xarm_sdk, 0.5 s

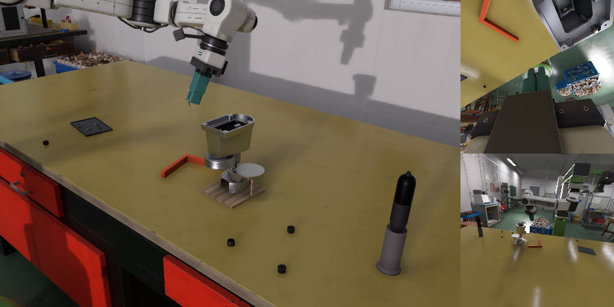R 582 -395 1004, -37 14 -92, -43 -90 4, 6. Base. Camera -140 -1159 1346, 68 60 -43, 67 -74 2
arm.set_servo_cartesian([582.4, -395.3, 1003.7, 177.7, 23.0, -26.4])
arm.set_gripper_position(54)
base.move(0.0, 0.0, 0.0)

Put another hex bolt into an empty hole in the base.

arm.set_servo_cartesian([580.9, -470.7, 977.4, 179.7, 30.9, -22.7])
arm.set_gripper_position(0)
